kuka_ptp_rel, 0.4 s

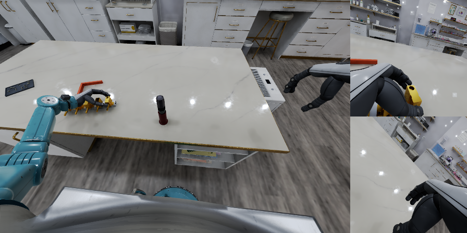R joints 75 84 -46 128 79 -75 34, 448 -340 273, 0 0 -100, 99 17 0, 60, tips 15 9 125, 21 84 126, 4 84 125. L joints 29 40 8 60 93 -61 -7, 570 433 48, 20 -78 -59, -97 -25 1, 53, tips 15 -13 125, 21 -81 126, 4 -81 126. Torso joints 250. Base. Camera 163 7 533, 57 6 -82, 10 -100 0

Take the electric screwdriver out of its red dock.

R: PTP_REL {A1 -1.42, A2 -4.55, A3 -0.42, A4 -2.48, A5 2.75, A6 2.46, A7 2.77}
R: GRIP(60.0)
L: PTP_REL {A1 -0.02, A2 1.73, A3 0.64, A4 1.16, A5 0.39, A6 -1.33, A7 1.65}
